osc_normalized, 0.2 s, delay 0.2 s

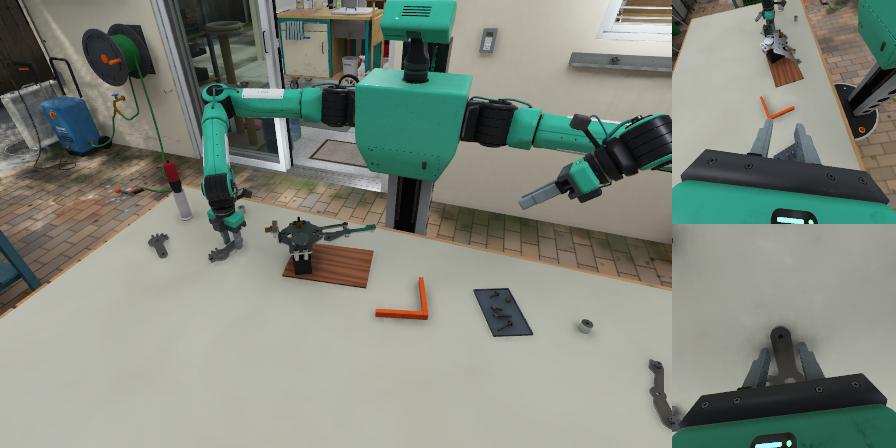R 492 -453 773, 0 0 -100, 14 99 0, 42. L 476 327 1098, 0 -71 -71, -94 24 -24, 32. Base. Camera 1177 195 1510, -73 -31 -61, -37 93 -3

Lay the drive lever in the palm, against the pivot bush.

[0.000, 0.000, 0.000, 0.000, 0.000, 0.000, 0.68, 0.000, 0.000, 0.000, 0.000, 0.000, 0.000, 0.42, 0.000, 0.000, 0.000]
